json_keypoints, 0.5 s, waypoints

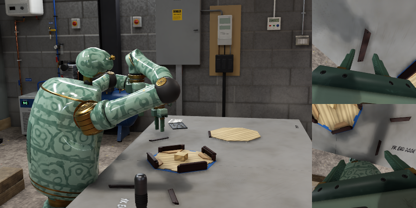R 326 -122 1051, -1 0 -100, 0 -100 0, 110. L 568 375 827, 0 -1 -100, 23 -97 1, 50. Base. Camera -20 -1606 1373, 27 94 -19, 96 -28 -2
{"right": {"points": [326.4, -121.8, 1171.0, 325.5, -56.7, 1051.0, 326.0, -186.7, 1050.9]}, "left": {"points": [568.3, 377.1, 946.5, 576.2, 341.6, 827.0, 560.1, 409.3, 826.1]}, "base": [0.0, 0.0, 0.000]}

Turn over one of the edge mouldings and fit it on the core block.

{"right": {"points": [326.8, -121.9, 1170.8, 325.8, -56.8, 1050.9, 326.3, -186.8, 1050.8]}, "left": {"points": [568.3, 376.4, 936.8, 576.3, 341.1, 817.2, 560.3, 408.9, 816.4]}}
